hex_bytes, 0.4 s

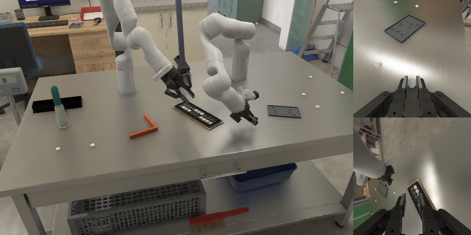R 31 608 1116, 63 76 -16, -77 63 -6, 26. L 318 733 1105, 58 75 33, 49 0 -87, 18. Camera 778, -1 54 84, 100 2 0

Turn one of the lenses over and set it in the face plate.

800800800800800800B2A681AAA5287C041A87ED84
